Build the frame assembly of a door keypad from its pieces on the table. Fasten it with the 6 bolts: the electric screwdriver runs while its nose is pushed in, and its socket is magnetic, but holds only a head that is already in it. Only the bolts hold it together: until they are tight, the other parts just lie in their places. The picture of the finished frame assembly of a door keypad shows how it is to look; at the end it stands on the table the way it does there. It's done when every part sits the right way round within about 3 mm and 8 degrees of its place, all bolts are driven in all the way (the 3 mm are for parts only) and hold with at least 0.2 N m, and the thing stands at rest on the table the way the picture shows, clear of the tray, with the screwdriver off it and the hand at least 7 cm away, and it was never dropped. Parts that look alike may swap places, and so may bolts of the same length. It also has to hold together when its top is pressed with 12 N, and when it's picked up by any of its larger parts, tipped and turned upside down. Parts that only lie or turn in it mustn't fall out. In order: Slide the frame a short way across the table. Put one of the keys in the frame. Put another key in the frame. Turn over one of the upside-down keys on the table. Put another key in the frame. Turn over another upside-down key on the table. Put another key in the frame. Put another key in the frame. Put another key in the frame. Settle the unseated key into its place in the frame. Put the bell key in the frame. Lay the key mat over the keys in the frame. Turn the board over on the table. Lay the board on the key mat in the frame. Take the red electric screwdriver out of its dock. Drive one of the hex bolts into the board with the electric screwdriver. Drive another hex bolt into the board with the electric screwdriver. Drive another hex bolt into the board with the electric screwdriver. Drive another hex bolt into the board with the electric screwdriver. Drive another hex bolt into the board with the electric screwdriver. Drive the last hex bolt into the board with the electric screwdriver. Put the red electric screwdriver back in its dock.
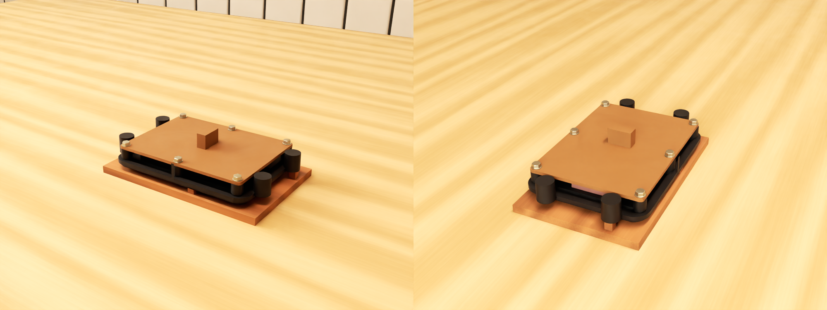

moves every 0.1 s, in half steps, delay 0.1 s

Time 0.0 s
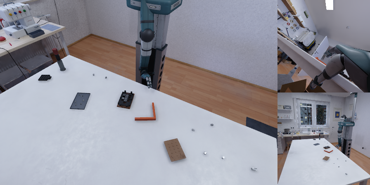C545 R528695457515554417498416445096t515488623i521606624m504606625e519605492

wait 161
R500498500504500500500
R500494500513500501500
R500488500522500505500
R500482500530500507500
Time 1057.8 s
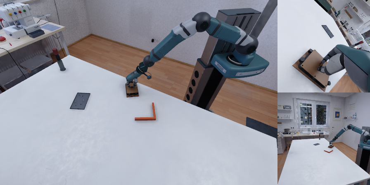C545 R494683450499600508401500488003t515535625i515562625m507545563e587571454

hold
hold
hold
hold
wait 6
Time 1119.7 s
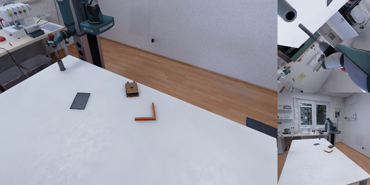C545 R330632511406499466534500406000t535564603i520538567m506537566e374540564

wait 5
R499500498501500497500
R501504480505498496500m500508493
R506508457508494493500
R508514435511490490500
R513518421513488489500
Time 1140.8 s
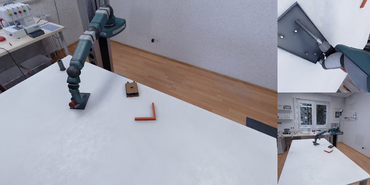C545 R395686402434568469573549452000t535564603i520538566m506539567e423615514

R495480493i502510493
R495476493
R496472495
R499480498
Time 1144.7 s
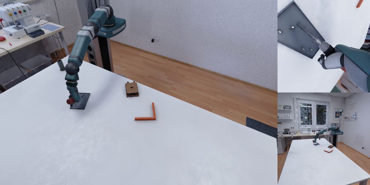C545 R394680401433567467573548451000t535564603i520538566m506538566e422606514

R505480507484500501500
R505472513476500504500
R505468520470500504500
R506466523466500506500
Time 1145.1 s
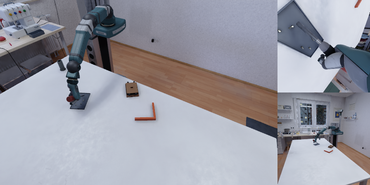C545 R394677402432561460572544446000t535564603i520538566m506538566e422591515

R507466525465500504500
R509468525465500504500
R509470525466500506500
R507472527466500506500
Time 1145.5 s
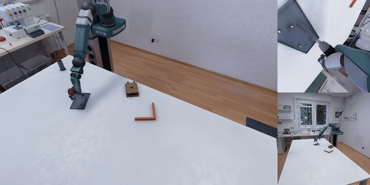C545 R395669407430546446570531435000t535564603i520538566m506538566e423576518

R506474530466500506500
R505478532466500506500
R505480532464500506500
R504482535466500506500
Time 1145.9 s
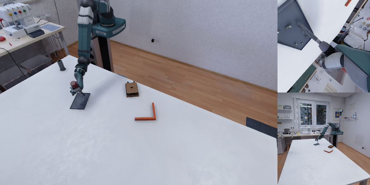C545 R397663413428527436569516429000t535564603i520538566m506538566e423571520

R504486535468500505500
R504488530472500504500
R504492524476500504500
R501498515484500503500
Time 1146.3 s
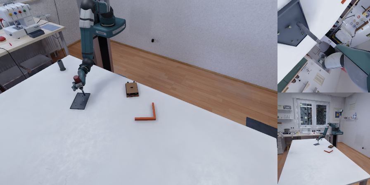C545 R398659420427509432569501427000t535564603i520538566m506538566e423573519

R499508509492500501500
hold
R498502501498500501500
hold
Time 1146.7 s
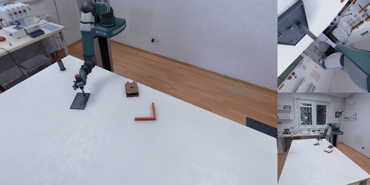C545 R398659422427502431568496427000t535564603i520538566m506538566e423576518

hold
hold
R501498502i502509492
hold
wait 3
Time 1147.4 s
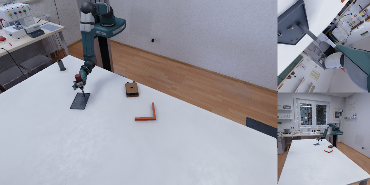C545 R398659422427501431568496427000t535564603i520538566m505538566e423576518

hold
hold
hold
hold
hold
hold
Rm500508492
hold
hold
Ri501510492
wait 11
R499502498i501509491
R499506496
R499506498
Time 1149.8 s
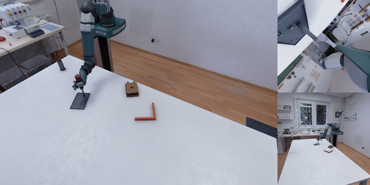C545 R398660422427501431568496427000t535564603i520538566m505539566e423577518

Rm501507491
hold
hold
Ri502509492
hold
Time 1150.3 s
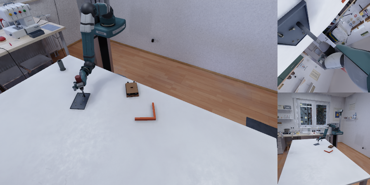C545 R398661422427501431568496427000t535564603i520538566m506538566e423578517

hold
hold
hold
hold
hold
hold
R500500500m500508492
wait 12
Rm500507491
hold
hold
R500500500
R500502500
hold
Ri501510492
hold
hold
hold
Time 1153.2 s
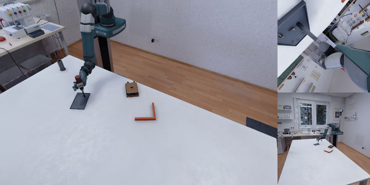C545 R398661422427502432568496427000t535564603i520538566m505538566e423578517

hold
Rm501508492
hold
hold
hold
hold
hold
hold
hold
hold
hold
hold
Ri502509491
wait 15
Rm500507491
hold
hold
hold
hold
hold
hold
hold
hold
Ri501510492
Rm501508492
hold
hold
hold
hold
hold
hold
hold
Ri502509492
hold
hold
hold
hold
hold
hold
hold
hold
hold
Rm500508492
hold
hold
hold
hold
hold
R498498501
R495490504
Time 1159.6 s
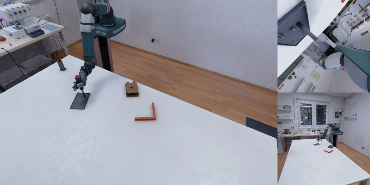C545 R398661422427502432568496427000t535564603i520538566m505539566e423578517

R488484508500502500500
R475482513500504500500i501509491
R470486517500506500500
R472488516
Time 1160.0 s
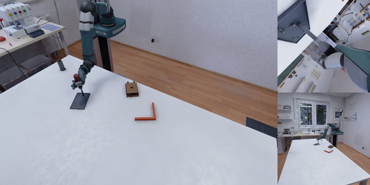C545 R395658424426502433567496426000t535564603i520538566m505539566e422575519

R479490514500504500500
Rm500507491
R496498501
hold
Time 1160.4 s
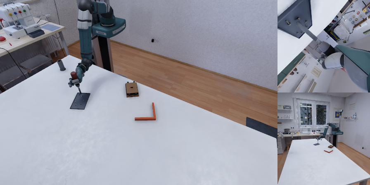C545 R391657426424501435565496424000t535564603i520538566m505539566e420573520

hold
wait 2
R500498500501500497500
Rm501508492
Ri501510492
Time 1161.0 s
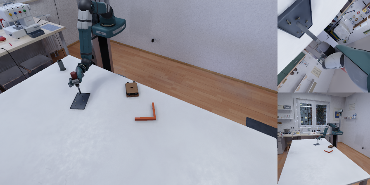C545 R390657426424502435565496424000t535564603i520538566m505538566e420573520

hold
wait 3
Ri502509492
hold
hold
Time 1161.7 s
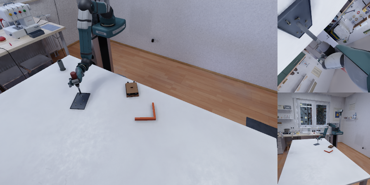C545 R390657426424502435565496424000t535564603i520538566m506539566e420573520

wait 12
Rm500508492
hold
hold
hold
hold
hold
R501502502
R497510503497500499500
R495514504
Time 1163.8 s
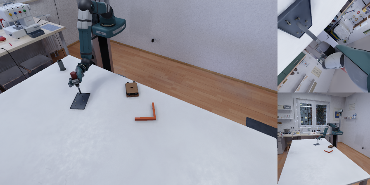C545 R390657426424502435565496424000t535564603i520538566m505539566e420573520

R495514504499500498500m500507491
R495508504499502498500
R492504503i501509492
R489500500
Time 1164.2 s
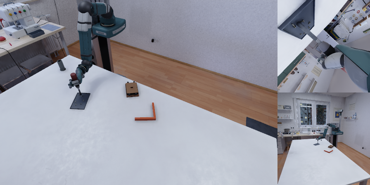C545 R389660427424501435564494424000t535564603i520538566m505538566e419576519

R487500500502502499500
R488498502
R489498504500502500500
R491498505
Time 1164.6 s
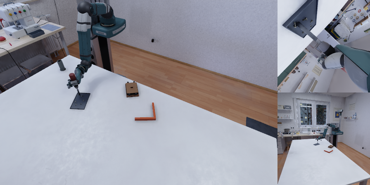C545 R387660427423501436563495423000t535564603i520538566m505538566e418576519

hold
hold
R500498500
R499496498
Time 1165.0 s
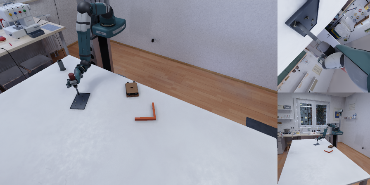C545 R386660428422501437563495422000t535564603i520538566m505538566e417576519

R499490498
R503486501m501508492
R507486502
R508486499
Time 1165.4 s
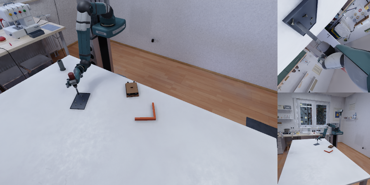C545 R386658427422501437563495422000t535564603i520538566m505538566e417575519

R506490500
R506496500501500497500
R504498501
R501498502500500500500
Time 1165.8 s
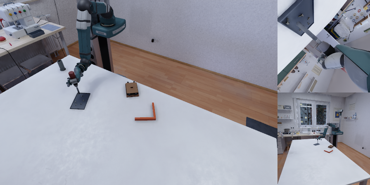C545 R387657427423501436564494423000t535564603i520538566m506538566e418573520

hold
R500498500
hold
hold
hold
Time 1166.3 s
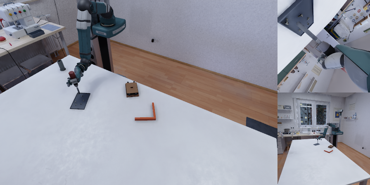C545 R387656427423501436564495423000t535564603i520538566m506539566e418573520

hold
Rm500508492
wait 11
Ri502509491m500507491
hold
hold
hold
hold
hold
hold
hold
hold
Rm501508492
hold
Ri501509492
hold
hold
hold
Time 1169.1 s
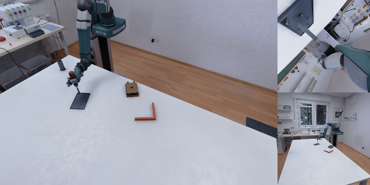C545 R387656427423501436564495423000t535564603i520538566m506538566e418573520

R491504505499502498500m500508492
R481508511499504498500
R481510511
R487510506
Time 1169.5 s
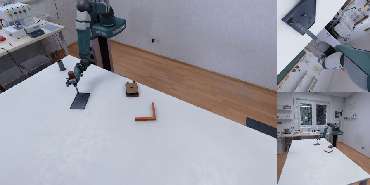C545 R385658429422501437562494422000t535564603i520538566m505538566e417574520

R497506503
R504504501
R513502500
R519500500499496498500
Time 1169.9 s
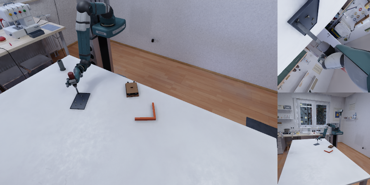C545 R385659429422501438562494422000t535564603i520538566m505538566e416576519

R525500498500496500500
R529498498500496500500
R531500498500494500500
R531500498
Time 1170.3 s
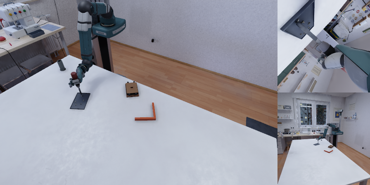C545 R390659429424501435565493424000t535564603i520538566m505538566e419575519

R534500499502494499500
R534500499502494499500
R531500498499494498500i502510492
R531500498
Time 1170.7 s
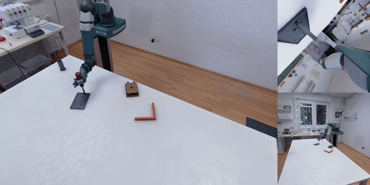C545 R397659428427501432568494427000t535564603i520538566m505538566e422575519

R530498496500494500500
R528498496
R518498498
R508498499500498500500
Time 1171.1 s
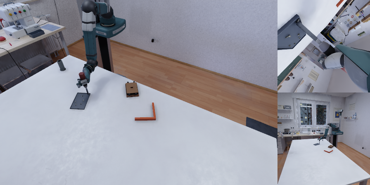C545 R403659427429501430570494429000t535564603i520538566m505539566e425575518

R502496499i501509492
R500494500
R500490500
R500488500
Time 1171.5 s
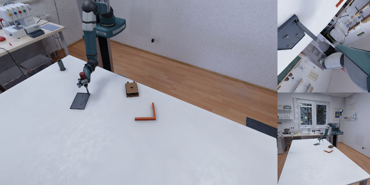C545 R404659427429501429570494429000t535564603i520539566m505539566e425574518

R505488502
R511490502
R515494501499498498500
R515498501499498498500
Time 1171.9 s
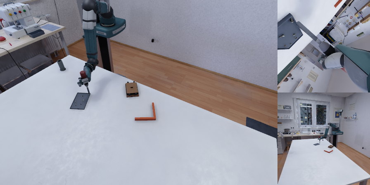C545 R406657427430501429571494430000t535564603i520539566m505539566e426572519

R511500500502498499500
R504498501
hold
hold
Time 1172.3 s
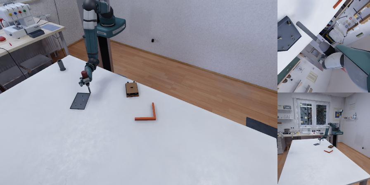C545 R407657427431501428572494431000t535564603i520539566m505539566e427572519

hold
Ri501509491
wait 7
Ri502509492
hold
hold
hold
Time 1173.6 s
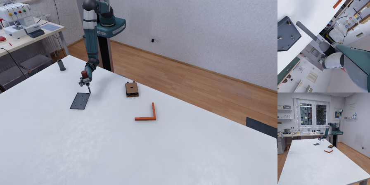C545 R407657427431501428572494431000t535564603i520538566m505539566e427572519

hold
hold
hold
Rm500507491
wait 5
Ri501509492m501508492
hold
hold
hold
R495502493507500495500
R488504483514502493500
R481508475523504488500
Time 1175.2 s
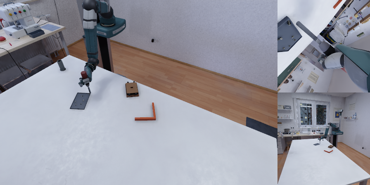C545 R407657426430504428572495430000t535564603i520538566m506539566e427571519

R477514470528504484500
R476516468532506483500m500508492
R477520470532506483500
R477520472531506481500
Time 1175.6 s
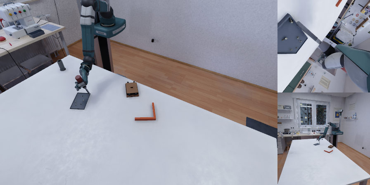C545 R401662420430526434569502427000t535564603i520538566m506539566e425569520

R478522474533508480500
R479524476533508480500
R479526477532508483500
R480528479532508483500
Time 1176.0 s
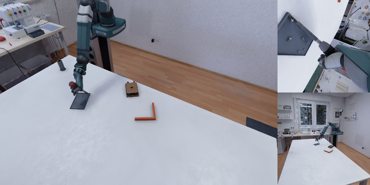C545 R395668415431550447565511425000t535564603i520538566m505539566e423570520

R481530481532510483500
R480532486530510483500
R482532489530512483500
R485526493526510484500
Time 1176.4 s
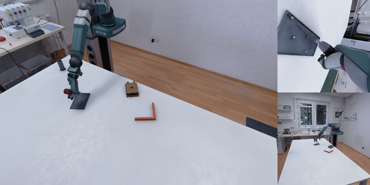C545 R390676412435568466561521424000t535564603i520539566m505539565e420577518

R490522495523510488500
R496520499516506490500
R504520505509502495500
R506512506
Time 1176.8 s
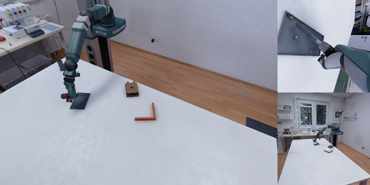C545 R388682411439577481558528424000t535564603i520539566m505539565e418587516

R505504502499500498500
hold
hold
hold
hold
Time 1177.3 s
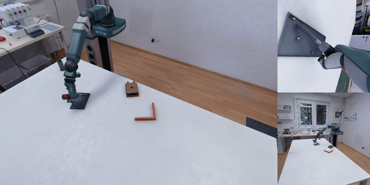C545 R388684412439577481558528424000t535564603i520539566m505539565e418588516

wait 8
Ri502509491
hold
Rm501508493
hold
hold
hold
hold
Rm500508493
hold
hold
hold
hold
Ri501509491
hold
Rm500508492
hold
hold
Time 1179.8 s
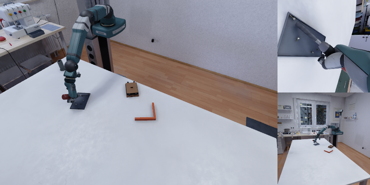C545 R388684412439577481558528424000t535564603i520539566m505539565e418588516

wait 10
R508496499503496501500m501508492
R515496495503492503500
R519498493503490503500
R520500495505492502500
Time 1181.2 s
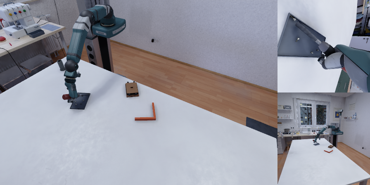C545 R389683411438576480560530426000t535564603i520539566m506539565e419588516

R514500497503494501500
R509500501
R506502504
R506500504
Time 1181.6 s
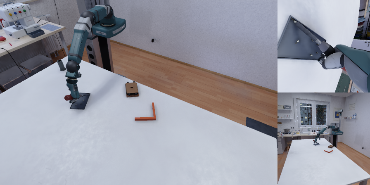C545 R392684411438575479563532429000t535564603i520539566m506539565e420589515

R503500503
R503502503
R501504504502500499500
hold
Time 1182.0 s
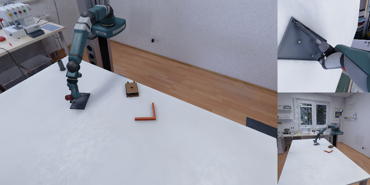C545 R392684412438575479563532429000t535564603i520539566m506539565e420589515

R501502504m500508492
hold
R498500505497502499500
R493500509496508495500i502508491
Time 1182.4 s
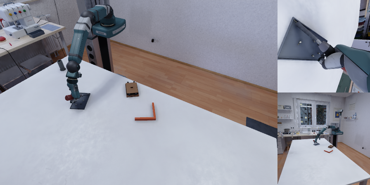C545 R392685412438576480563532429000t535564603i520539566m505539565e420589515

R488502515495512493500
R486502515494512494500
R488500515494510494500
R490500514494510494500
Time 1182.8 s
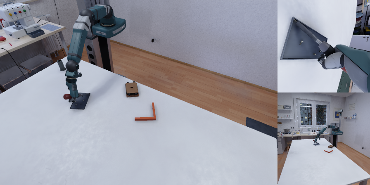C545 R389685414440578482558527423000t535564603i520538566m505539565e418586516

R490500514494510494500
R489500517494510494500
R489500517494510494500
R491500516494510494500
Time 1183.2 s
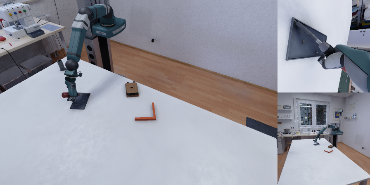C545 R387685418442580485552521417000t535564603i520539566m505539565e417583517

R493500515492510494500
R493500515492510494500i501509491
R493500515492510494500
R495500517492510494500
